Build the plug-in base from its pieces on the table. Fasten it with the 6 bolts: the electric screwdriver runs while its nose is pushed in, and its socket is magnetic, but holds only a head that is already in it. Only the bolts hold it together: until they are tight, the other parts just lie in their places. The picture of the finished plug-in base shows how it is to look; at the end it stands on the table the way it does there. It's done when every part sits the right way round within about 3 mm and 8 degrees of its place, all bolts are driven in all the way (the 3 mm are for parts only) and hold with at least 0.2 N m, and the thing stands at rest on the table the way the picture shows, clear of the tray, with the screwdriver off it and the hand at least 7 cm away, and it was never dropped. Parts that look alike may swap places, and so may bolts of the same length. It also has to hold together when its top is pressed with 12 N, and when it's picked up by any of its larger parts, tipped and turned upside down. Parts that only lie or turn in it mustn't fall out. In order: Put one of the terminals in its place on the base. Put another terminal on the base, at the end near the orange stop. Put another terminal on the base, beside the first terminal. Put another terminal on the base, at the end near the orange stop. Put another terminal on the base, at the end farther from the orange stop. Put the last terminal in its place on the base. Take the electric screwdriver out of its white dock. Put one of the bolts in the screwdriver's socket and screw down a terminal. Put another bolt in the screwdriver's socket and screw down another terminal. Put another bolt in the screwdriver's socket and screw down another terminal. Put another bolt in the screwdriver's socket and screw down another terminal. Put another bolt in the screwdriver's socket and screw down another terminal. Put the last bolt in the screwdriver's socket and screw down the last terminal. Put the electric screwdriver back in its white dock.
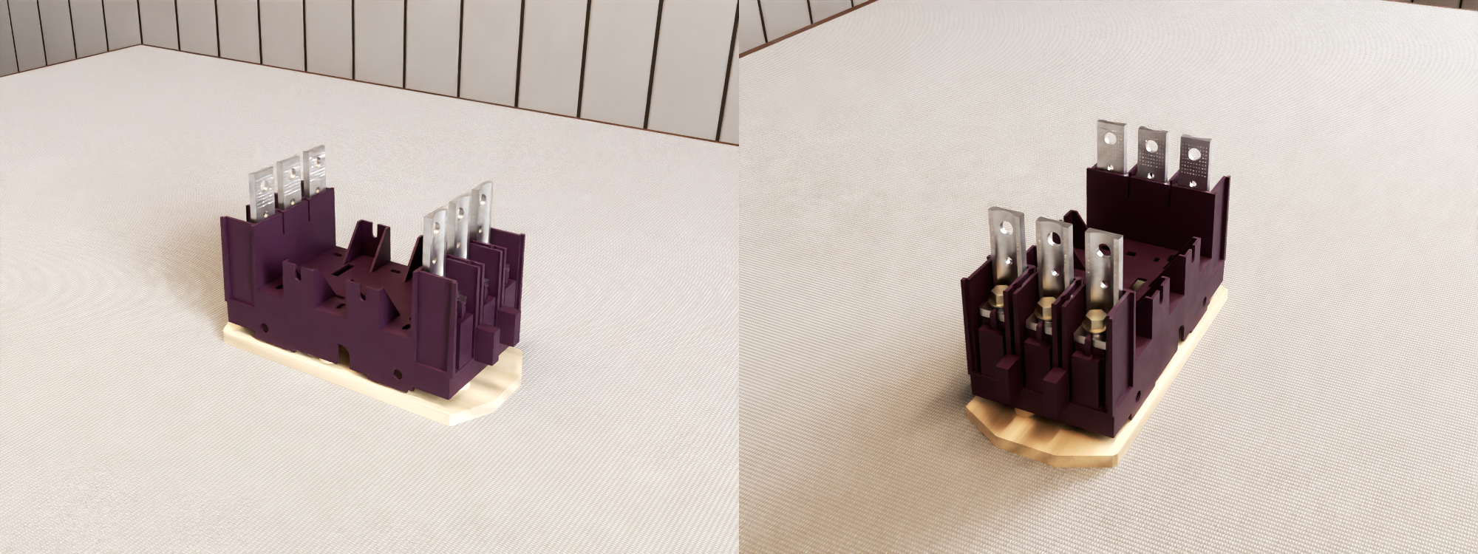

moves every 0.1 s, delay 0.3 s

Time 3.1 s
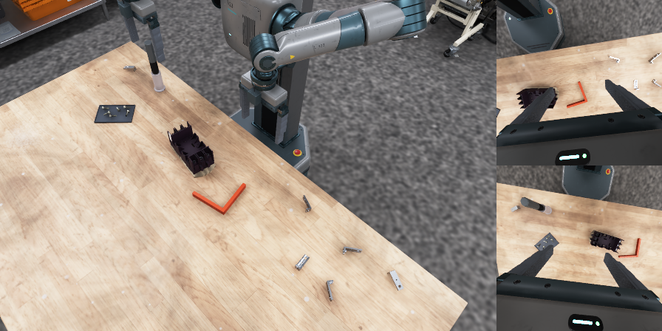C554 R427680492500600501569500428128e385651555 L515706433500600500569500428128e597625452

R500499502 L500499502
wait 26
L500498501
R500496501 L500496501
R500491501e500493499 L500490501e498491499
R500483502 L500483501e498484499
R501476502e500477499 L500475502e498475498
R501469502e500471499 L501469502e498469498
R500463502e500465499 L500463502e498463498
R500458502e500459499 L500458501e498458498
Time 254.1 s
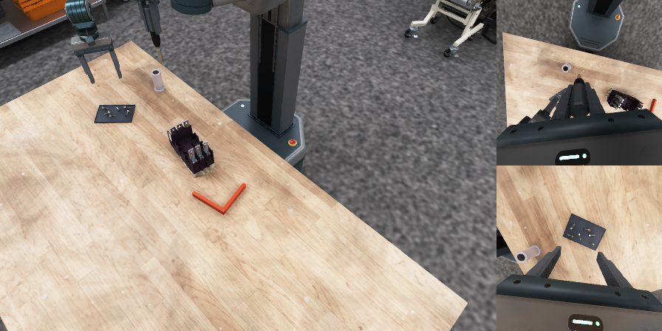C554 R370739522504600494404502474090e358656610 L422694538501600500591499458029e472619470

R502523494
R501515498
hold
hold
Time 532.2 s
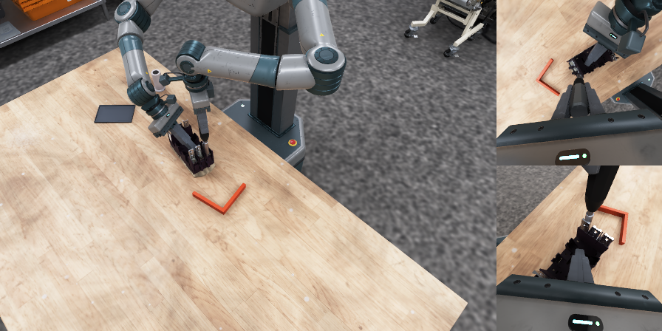C554 R457758455556579475459501409000e402690554 L469721448502600500476500597029e552653436

L499490502
hold
hold
hold
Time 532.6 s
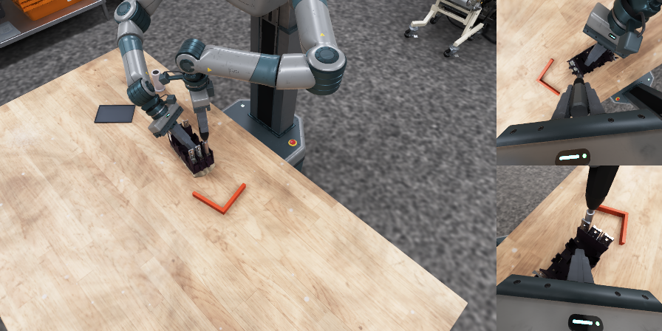C554 R457758455556579475459501409000e402690554 L469719448501600500476500597029e553653436

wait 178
R498498502
R495493503
R490481505
R484468507 L500497502
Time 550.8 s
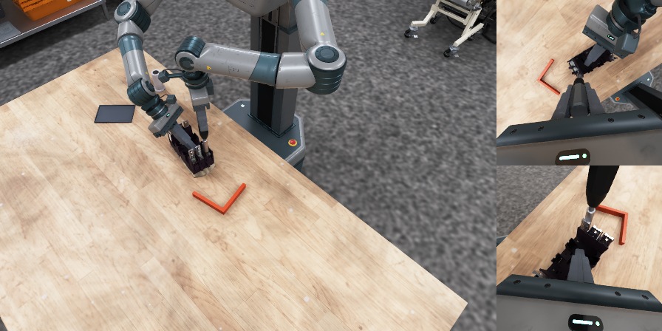C554 R457758455556579475459501409000e402690554 L469718448501600500476500597029e553652436

R476456514
R468450522500500501540
R459456533501500503540
R452466542502499505540
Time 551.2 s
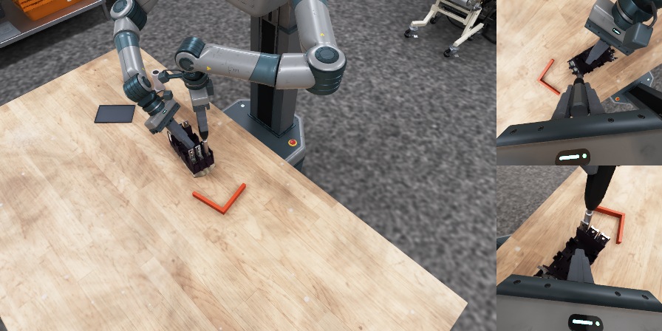C554 R454753456556579475459500409000e399688555 L469718448501600500476500597029e553652436

R448478549504499506524 L501493501
R445485553504499507500 L501487501
R446489556504500508500 L501475502
R447491558504500508500 L500463503
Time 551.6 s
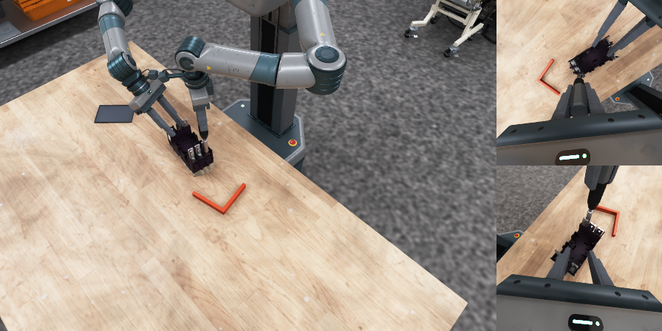C554 R442740465553581475459499409058e387680563 L469718448501600500476500597029e553652436

R447492558504500508500 L496451508
R446492557504499508500 L492444517500499499500
R445493557505499508500e474480545 L482454533500498499500e470477499
R444492556505499508500 L474470547499497499500
